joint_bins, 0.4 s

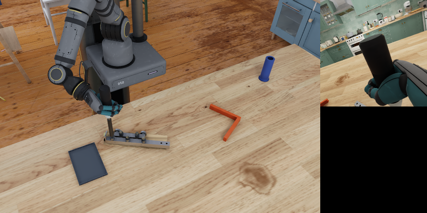R joints 46 25 -5 110 82 70 -54, 464 -161 179, 28 86 -42, 94 -34 -6, 0, tips 12 39 101, 18 38 103, 4 37 102. Torso joints 464. Base. Camera 1116 -384 846, -62 36 -70, 49 87 1

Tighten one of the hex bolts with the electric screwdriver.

128 129 128 128 129 128 126 0 128 128 128 128 128 128 128 128 128 128 128 128 128
